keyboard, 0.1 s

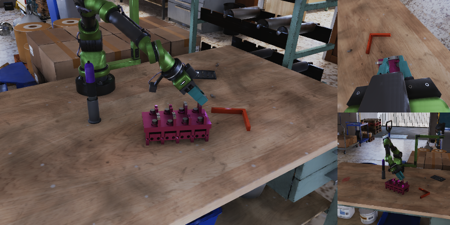R 113 473 936, 67 73 15, 19 3 -98, 30. Camera 631, 1 49 87, 100 -2 0

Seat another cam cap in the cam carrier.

> d1 f7 s2 e1 x4
